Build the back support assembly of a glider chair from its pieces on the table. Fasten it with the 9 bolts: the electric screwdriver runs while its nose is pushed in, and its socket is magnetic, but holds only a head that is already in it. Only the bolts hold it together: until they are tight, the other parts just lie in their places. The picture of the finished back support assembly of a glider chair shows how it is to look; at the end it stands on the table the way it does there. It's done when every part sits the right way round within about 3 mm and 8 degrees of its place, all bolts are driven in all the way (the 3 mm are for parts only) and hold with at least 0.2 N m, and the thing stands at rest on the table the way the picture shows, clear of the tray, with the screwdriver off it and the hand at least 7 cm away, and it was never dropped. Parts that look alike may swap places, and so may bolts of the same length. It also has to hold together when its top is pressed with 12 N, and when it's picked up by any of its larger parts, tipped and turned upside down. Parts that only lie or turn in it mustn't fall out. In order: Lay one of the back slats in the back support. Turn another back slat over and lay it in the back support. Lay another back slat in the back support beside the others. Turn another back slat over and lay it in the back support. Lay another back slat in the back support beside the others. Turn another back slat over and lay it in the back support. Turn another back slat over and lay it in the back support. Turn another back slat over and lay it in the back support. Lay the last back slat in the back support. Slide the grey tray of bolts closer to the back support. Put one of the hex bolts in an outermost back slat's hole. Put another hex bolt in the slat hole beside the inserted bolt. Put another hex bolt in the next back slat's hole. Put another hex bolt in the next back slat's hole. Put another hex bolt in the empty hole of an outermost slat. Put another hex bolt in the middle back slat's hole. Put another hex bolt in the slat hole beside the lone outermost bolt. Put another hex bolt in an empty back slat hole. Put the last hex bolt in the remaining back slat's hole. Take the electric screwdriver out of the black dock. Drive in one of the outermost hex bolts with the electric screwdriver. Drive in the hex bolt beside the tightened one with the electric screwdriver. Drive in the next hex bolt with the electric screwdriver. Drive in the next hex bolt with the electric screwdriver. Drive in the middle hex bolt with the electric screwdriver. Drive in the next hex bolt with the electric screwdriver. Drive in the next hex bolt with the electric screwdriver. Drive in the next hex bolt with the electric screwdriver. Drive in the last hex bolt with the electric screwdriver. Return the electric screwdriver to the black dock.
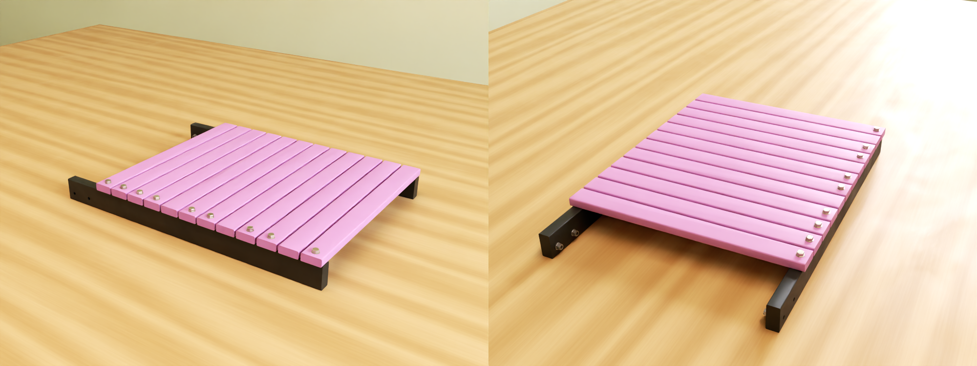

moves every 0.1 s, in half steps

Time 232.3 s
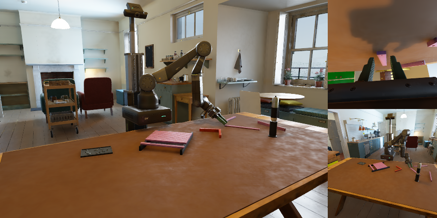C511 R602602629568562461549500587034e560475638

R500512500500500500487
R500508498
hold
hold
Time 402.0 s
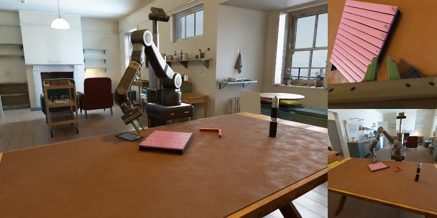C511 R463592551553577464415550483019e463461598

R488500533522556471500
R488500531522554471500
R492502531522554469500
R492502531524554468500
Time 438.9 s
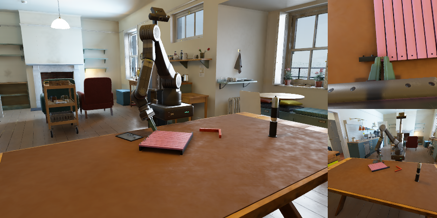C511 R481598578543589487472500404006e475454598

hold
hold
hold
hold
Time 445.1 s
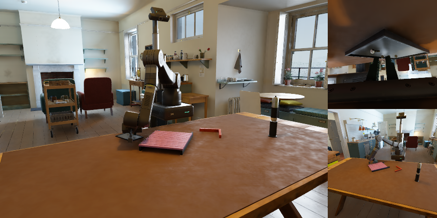C511 R447603578491558581401500490013e480492571

R500504508
R501500510
R499500510
hold
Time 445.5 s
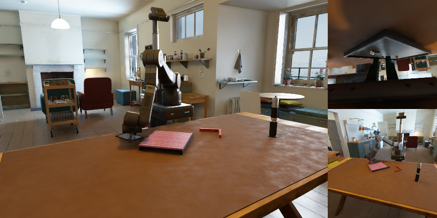C511 R447604579491558581401500490013e480492571

hold
R500500502500500500496
hold
hold
R500500502498500500505
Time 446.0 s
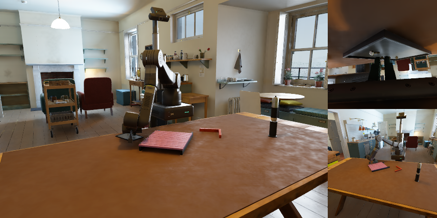C511 R447604579491557581401500490008e480492571

R500500502498500500492
hold
hold
hold
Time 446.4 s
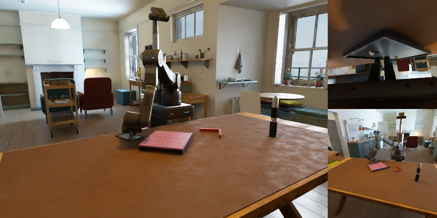C511 R447604579491558581401500490007e480492571

hold
R500500504500500500500
hold
hold
R502500502
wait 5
R502490502
R502474502
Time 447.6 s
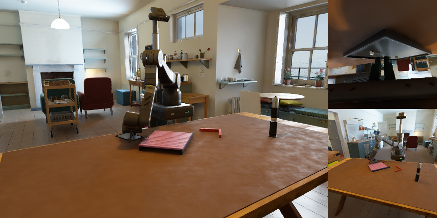C511 R447603579491558581401500490006e480491572

R510456495491494491500
R517444487481486477500
R529440476472478466500
R540444468466470460500
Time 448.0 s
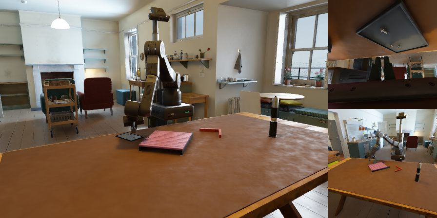C511 R449594577493566575402509482006e483477577

R548456461461466458500
R549468457460462460500
R549478453458460464500
R551486451458458466500
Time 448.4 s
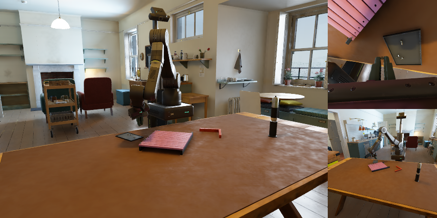C511 R461586567499587549420528448006e490461587

R551492451456456471500
R549498451454456473500
R545506457456456477500
R538512462457456483500
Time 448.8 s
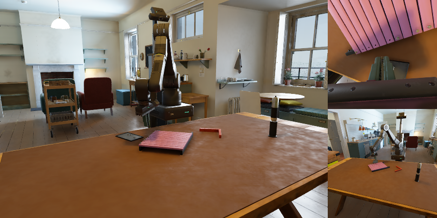C511 R471585556506598520448520417006e494453593

R530518468461462488500
R523520477467468492500
R513522487478478493500
R508520494488490497500
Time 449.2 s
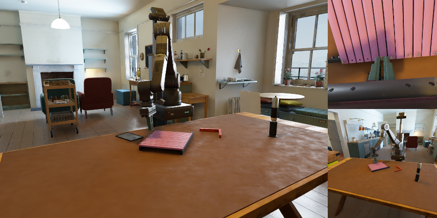C511 R476590550511599498470502405006e494452594

R504514500
R502506502498498500500
hold
R500498502500500500500
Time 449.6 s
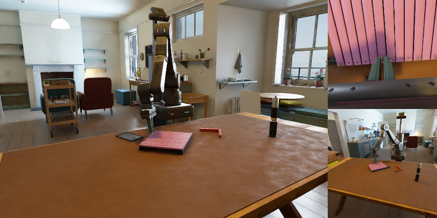C511 R476592550512599496472500404006e494453593

hold
hold
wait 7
R498502504498500500500
R494506506494498502500
